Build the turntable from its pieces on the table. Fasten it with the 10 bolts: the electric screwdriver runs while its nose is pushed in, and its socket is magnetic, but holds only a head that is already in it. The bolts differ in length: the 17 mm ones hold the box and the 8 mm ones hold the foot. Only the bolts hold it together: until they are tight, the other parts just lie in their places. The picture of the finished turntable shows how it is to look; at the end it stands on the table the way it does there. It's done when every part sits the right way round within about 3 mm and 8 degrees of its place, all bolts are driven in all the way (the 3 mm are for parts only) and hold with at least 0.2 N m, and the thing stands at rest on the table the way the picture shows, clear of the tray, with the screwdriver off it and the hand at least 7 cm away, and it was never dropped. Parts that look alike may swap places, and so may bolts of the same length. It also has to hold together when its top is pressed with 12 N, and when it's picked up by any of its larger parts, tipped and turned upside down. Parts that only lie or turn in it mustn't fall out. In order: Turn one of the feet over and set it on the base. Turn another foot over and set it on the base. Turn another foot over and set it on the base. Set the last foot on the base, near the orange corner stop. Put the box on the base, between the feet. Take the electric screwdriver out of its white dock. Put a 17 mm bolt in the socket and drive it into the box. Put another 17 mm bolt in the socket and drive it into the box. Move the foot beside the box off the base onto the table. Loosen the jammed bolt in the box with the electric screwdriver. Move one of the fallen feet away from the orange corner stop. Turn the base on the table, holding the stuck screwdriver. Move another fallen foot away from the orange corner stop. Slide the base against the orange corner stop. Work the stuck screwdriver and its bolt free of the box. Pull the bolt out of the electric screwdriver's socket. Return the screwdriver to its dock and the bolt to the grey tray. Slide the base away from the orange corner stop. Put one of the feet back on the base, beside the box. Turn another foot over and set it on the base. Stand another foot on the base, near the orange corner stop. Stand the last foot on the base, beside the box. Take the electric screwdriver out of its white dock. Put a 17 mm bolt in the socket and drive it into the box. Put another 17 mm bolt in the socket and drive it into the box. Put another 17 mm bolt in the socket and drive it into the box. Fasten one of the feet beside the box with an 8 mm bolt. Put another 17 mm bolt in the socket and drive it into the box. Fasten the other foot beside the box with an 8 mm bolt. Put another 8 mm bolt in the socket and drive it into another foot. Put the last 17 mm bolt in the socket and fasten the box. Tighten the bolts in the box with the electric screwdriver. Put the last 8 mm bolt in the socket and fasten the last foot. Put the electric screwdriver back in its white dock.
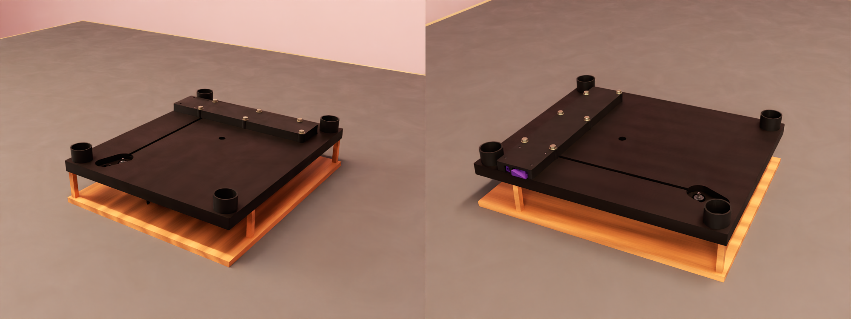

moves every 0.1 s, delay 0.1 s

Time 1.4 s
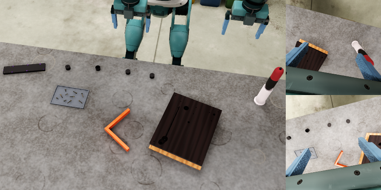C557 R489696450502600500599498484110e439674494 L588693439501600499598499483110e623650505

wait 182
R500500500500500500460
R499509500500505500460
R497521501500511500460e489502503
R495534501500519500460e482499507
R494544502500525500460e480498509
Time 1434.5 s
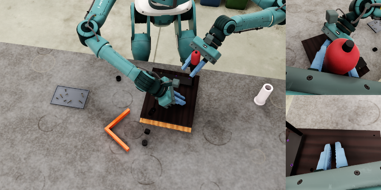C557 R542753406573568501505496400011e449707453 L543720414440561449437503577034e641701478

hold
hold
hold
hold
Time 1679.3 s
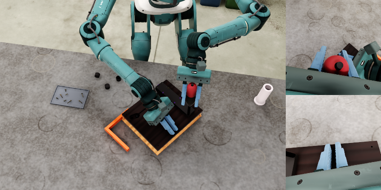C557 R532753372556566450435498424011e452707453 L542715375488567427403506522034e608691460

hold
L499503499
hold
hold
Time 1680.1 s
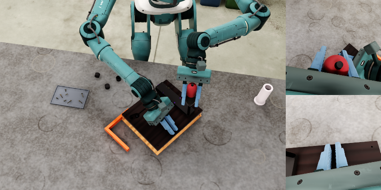C557 R532753372556566450435498424011e452707453 L542715375488567427403507522034e608691460

hold
hold
R499504499 L499503498
R497504497501499500500 L497503496
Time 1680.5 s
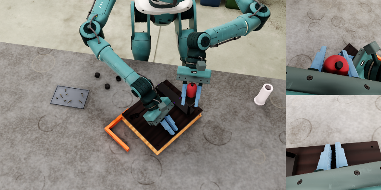C557 R532753372556566450435498424011e452707453 L542715375488567427403507522034e607690460

R495504494 L495503493
R494504493501499501500 L493502492
R494504493500498501500 L490502491
R495504494 L490503491
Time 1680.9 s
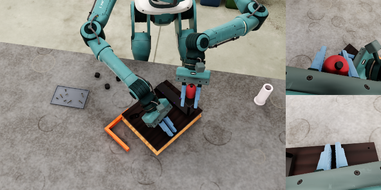C557 R530753369557566451436498423011e453708453 L541715373489568427403507522034e604690460

R494505494501499500500 L490502492
R494505493501499500500 L489503493
R493504492501498500500 L488503492
R493504492 L487502492
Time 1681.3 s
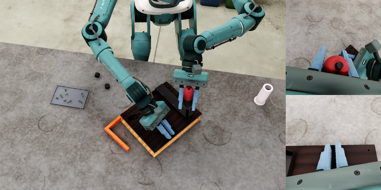C557 R528753366558566452437498422011e455709453 L539715370489567427403508522034e600690459

R494504493 L487502493
R494504494 L487503493
R492504493 L484503493500500503500
R491504494 L482502494
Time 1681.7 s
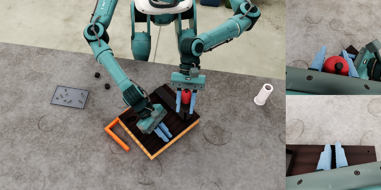C557 R525753364559566453438499421011e457709452 L537715367490567427403509522034e596689458

R490504494 L480502495
R490504494 L480503495
R490505495 L479503496
L481504498
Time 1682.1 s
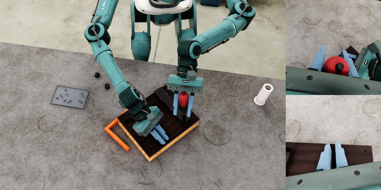C557 R522752361559565453438499421011e457709452 L535714365491568427403509521035e590688458

R497507499
hold
hold
R499507500501499501500
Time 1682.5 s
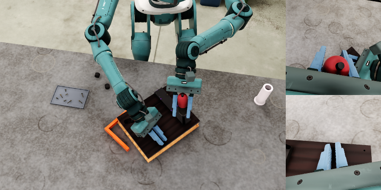C557 R521752361559565452438499421011e457709452 L534714364492567426402510520035e589688458

hold
hold
hold
hold
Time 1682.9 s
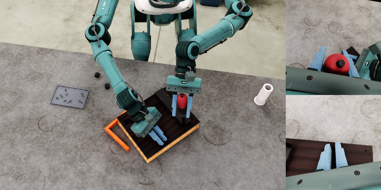C557 R521752361559565453439499421011e457709452 L534714364491567426402509520035e590688458

hold
hold
hold
L482506503
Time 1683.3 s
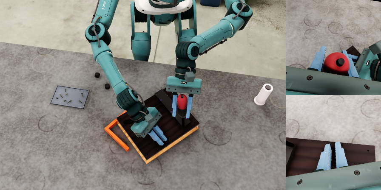C557 R521752361559565453439499421011e457709452 L534714364492567426403511520035e590688458

hold
L484504503
hold
hold
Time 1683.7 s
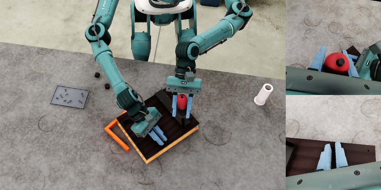C557 R521752361559565453439499421011e457709452 L534714364492567426403510520035e590688458

L483505503
hold
hold
hold
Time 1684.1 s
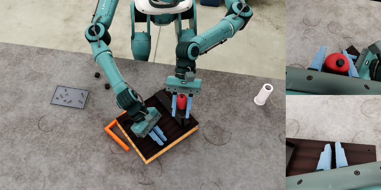C557 R521752361559566453439499421011e457709452 L534714364490567427403509521035e590688458

hold
hold
hold
hold
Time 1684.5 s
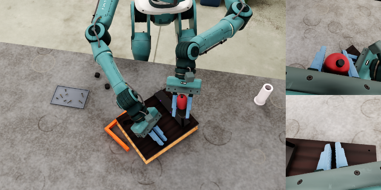C557 R521752361559565453439499421011e457709452 L534714364491567427403510521034e589688458

hold
hold
hold
hold
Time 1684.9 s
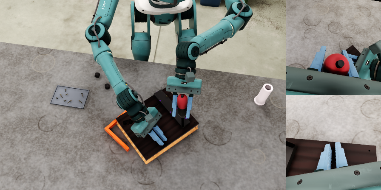C557 R521752361559566453439499421011e457709452 L533714364490567426403509521035e590688458

hold
R498505500
R496505501 L483503504
R494505503 L480503506
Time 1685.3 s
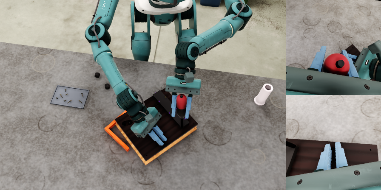C557 R521753361559566453439499421011e457709452 L533715364491567427403510521034e589689458

R492504504501499501500 L478504507
R491504504 L476503508
R490506504500499501500 L474504508
R493506504500498501500 L471505509
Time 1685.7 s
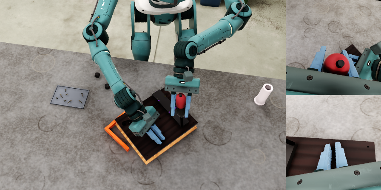C557 R519752362559566454439499421011e454709453 L533714365492567426402510519035e589688458

R494507503 L472505508
hold
hold
hold
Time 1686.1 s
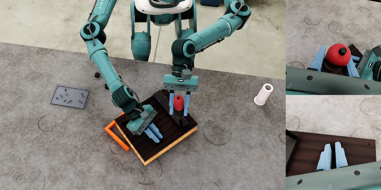C557 R517751363560565454441498420011e452709454 L532713366494567426402511518036e588688458

hold
hold
L474509507
hold
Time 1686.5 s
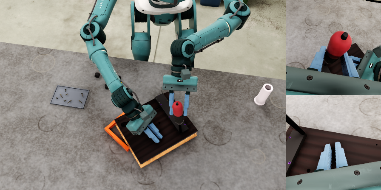C557 R517751363560565454441498420011e452709454 L532713366497566425402512515034e587687458

L475510504
L481514499
hold
R501504502501500501500
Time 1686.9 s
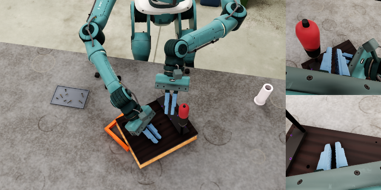C557 R516753363560565454440498420011e452709454 L524716367490567427402508521010e585689458

hold
hold
hold
hold
